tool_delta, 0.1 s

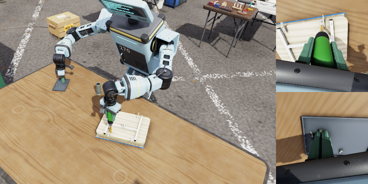R -518 1079 1341, 0 100 0, 24 0 -97, 3. L -92 910 821, -1 100 1, -82 -1 57, 33. Base. Camera 1094, 5 65 76, 100 -7 0

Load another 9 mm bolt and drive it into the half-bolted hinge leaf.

R500500501500500500503 L500499501501500500490 B500500500
